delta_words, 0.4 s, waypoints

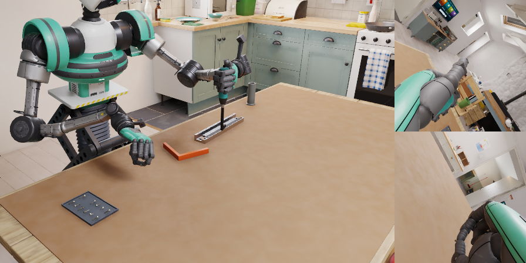R -168 587 1034, 7 83 -55, 79 -39 -48, 0, tips 17 39 106, 19 51 108, 7 45 63, -11 43 56, -22 42 51. L 36 317 1163, -91 -1 -41, -41 -3 91, 0, tips 64 -96 79, 22 -52 85, 5 -48 85, -12 -47 84, -30 -56 82. Base. Camera 658, 0 41 91, 100 -1 0

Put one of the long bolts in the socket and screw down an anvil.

R right 41 up 6 away 23 tipnear 8 ccw 7 tipleft 3t503516489i504485489m500501500r500500500l501500500 L up 1 tipaway 0t500500500i500500497m500500497r500500498l500500499
